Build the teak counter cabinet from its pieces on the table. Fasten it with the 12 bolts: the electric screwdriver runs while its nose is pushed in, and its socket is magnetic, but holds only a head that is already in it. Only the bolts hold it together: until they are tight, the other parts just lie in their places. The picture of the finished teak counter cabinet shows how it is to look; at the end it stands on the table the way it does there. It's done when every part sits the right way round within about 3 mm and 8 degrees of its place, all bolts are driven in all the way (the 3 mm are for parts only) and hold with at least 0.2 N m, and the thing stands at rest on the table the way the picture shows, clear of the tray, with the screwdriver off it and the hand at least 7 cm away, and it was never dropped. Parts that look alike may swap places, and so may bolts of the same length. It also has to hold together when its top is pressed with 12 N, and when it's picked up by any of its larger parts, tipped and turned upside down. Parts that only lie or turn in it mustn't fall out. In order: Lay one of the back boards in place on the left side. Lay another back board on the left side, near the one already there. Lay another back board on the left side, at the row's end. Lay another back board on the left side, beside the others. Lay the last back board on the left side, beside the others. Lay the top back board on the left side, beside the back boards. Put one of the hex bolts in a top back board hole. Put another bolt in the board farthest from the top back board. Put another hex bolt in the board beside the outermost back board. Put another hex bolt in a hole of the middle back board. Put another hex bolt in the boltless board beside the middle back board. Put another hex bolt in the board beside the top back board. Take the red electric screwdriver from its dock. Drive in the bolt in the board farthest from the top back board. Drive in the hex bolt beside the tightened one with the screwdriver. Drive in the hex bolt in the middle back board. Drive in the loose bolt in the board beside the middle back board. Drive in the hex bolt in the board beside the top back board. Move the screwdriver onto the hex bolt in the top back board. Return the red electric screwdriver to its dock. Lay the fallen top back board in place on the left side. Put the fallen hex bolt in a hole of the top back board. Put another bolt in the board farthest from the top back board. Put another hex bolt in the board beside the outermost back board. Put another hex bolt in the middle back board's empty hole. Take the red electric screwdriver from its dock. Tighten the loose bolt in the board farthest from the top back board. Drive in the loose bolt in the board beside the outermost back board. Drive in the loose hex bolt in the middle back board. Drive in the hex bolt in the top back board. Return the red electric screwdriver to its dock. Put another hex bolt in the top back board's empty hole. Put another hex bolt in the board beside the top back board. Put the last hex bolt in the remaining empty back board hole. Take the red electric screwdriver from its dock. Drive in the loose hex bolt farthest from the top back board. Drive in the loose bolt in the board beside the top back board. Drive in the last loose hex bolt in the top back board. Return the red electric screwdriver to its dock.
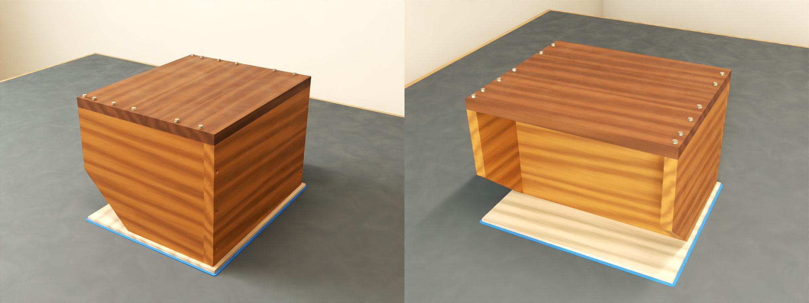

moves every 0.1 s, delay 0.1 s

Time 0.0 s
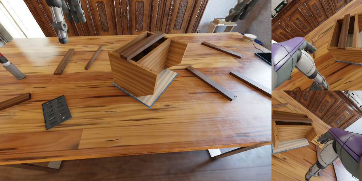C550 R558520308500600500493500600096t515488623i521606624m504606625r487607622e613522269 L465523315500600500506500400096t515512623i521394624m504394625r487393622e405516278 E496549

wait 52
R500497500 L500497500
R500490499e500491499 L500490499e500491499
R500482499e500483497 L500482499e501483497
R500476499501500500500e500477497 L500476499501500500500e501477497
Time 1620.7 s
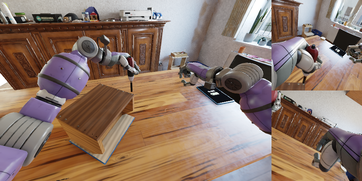C537 R555568360474585546477448582001t518535607i518559608m506543574r490540566e612572262 L501557360572567484475505403000t516459623i524451625m505457620r490456555e436559281 E485537

hold
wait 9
L500497500
L500494500
L500490500
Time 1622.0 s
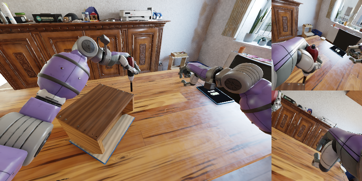C537 R555569360475585546477448583001t518535607i518559608m506543574r490540566e612572262 L501557360572567484475505403000t516459623i524451625m505457620r490456555e436559281 E485537

L495488500500499501500
L486487501500496501500
L475489501500494500500
L467494501500493500500
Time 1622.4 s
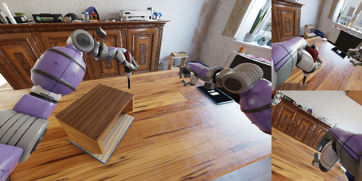C537 R555569360475585546477448582001t518535607i518559608m506543574r490540566e612572262 L497552361573568487479505402000t516459623i524451625m505457620r490456555e435557282 E485537

L461498501500491500500
L457499502500490500500e473504487
L454499502500489500500
L454500502500489500500
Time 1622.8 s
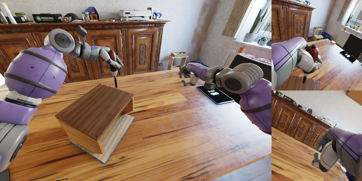C537 R555569360475585546477448583001t518535607i518559608m506543574r490540566e612572262 L480551362574567498493505400000t516459623i524451625m505457620r490456555e425558277 E485537

L455501502500489500500
L457500501500490501500
L458499501500490501500
L456500501500490500500
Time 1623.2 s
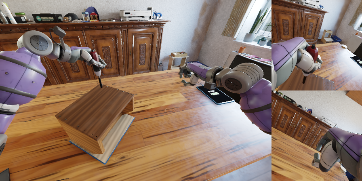C537 R555568360475585546477448582001t518535607i518559608m506543574r490540566e612572262 L460551363573567510509505401000t516459623i524451625m505457620r490456555e415560272 E485537

L456500501500490500500
L459499502500490500500i497511495
L460498502500490500500
R500500500 L458500502500490501500i496509496
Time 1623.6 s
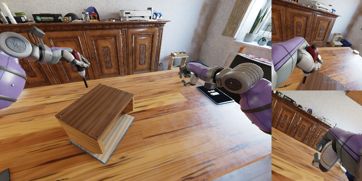C537 R555568360475585546477448582001t518535607i518559608m506543574r490540566e612572262 L441551364571567521524505403000t516459623i525452624m505457620r490456555e409560267 E485537

L458500502500490501500i496505498
L459500503500490500500e488494491
L465499502500491500500i497510495
L476498501500494500500i496511495
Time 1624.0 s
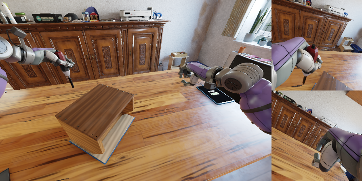C537 R555568360475585546477448583001t518535607i518559608m506543574r490540566e612572262 L423552366567567531538505408000t516458623i524451625m505457620r490456555e403558263 E485537

L486498500500496500500
L494499500i497509496
Li497513494
L500500500500500501500
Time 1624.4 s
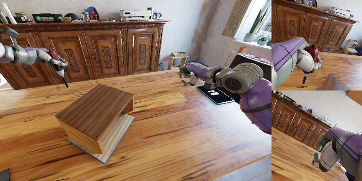C537 R555568360475585546477448583001t518535607i518559608m506543574r490540566e612572262 L418551366566567535543505410000t516459623i523451625m505457620r490456555e402557261 E485537

Li498514493
Lt498473487i500521489m498517485
B501501501
Li498516492 B503504505
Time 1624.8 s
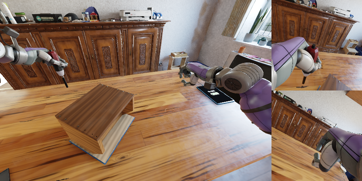C537 R555568360475585546477448582001t518535607i518559608m506543574r490540566e612572262 L418551366566567535543505410000t515459623i521452624m505457620r490456555e402557261 E485537

Li498510495 B508508512
Li498507497 B513514520
L498500501i497505498 B518520527
Lm498517484 B522524533
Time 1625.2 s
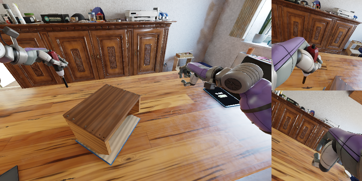C537 R555568360474585546477448582001t518535607i518559608m506543574r490540566e613572261 L418551366565567535543505410000t516459623i524452624m505457620r490456555e403557262 E485537

Li497509496 B525528539
Li497511495 B528532544
Lm498517485 B530534547
Li497507497 B532537551
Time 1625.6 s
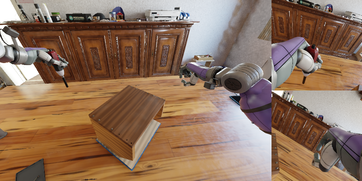C537 R555568360475585546477448583001t518535607i518559608m506543574r490540566e615572259 L418551366565567535543505410000t516459623i525452624m505457620r490456555e405557262 E485537

B533538551
B533538552
Li497508496 B532537551
Li497509496 B531535549
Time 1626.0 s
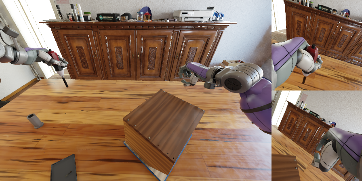C537 R555569360475585546477448583001t518535607i518559608m506543574r490540566e612572262 L418551366566567535543505410000t516459623i524452624m505457620r490456555e402557261 E485537

B528532544
Li497507497 B525529540
B522525535
B519521529
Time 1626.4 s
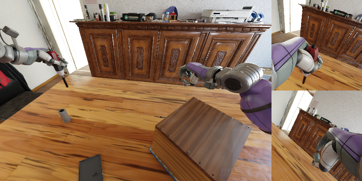C537 R555568360475585546477449583001t518535607i518559608m506543574r490540566e615572260 L418551366566567535543505410000t516459623i524452624m505457620r490456555e404557262 E485537

Li497508496 B515517523
Li497509496 B510511515
B505505508
hold
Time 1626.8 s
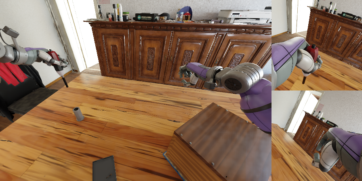C537 R555568360475585546477448583001t518535607i518559608m506543574r490540566e613572261 L418552366566567535543505410000t516459623i524452624m505457620r490456555e403557261 E485537

Li497508497
hold
hold
hold
